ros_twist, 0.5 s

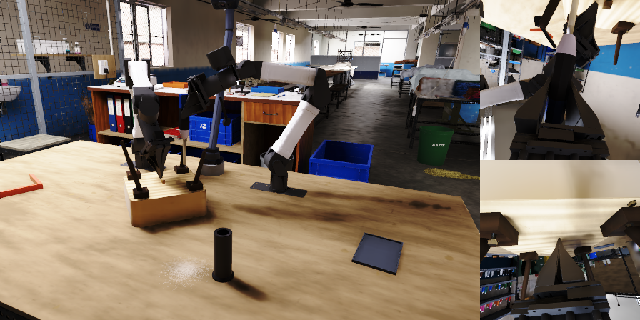R 328 -10 853, 28 53 -80, -88 47 0, 0. L 239 30 1036, 51 -75 -42, 83 56 -2, 33. Camera 1135 604 1220, -88 -37 -30, -39 92 2

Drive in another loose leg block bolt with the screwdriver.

right_twist: {linear: {x: 0.000, y: 0.000, z: 0.000}, angular: {x: 0.00, y: 0.00, z: 0.00}}
right_gripper: {position: 0.000}
left_twist: {linear: {x: 0.008, y: -0.016, z: 0.068}, angular: {x: -0.17, y: -0.11, z: -0.01}}
left_gripper: {position: 0.023}
